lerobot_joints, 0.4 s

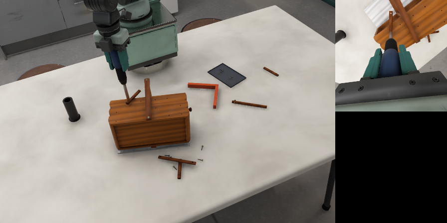R joints -11 24 -45 112 25 52 -4, 395 -203 315, 5 2 -100, 68 74 5, 34. Camera 1240 -337 920, -67 22 -70, 39 92 -8
{"j1.pos": -11.4, "j2.pos": 23.8, "j3.pos": -45.4, "j4.pos": 111.5, "j5.pos": 24.8, "j6.pos": 52.0, "j7.pos": -4.2, "grip.pos": 37}

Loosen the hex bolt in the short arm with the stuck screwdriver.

{"j1.pos": -11.7, "j2.pos": 25.1, "j3.pos": -45.2, "j4.pos": 111.8, "j5.pos": 24.6, "j6.pos": 51.0, "j7.pos": -3.7, "grip.pos": 0}
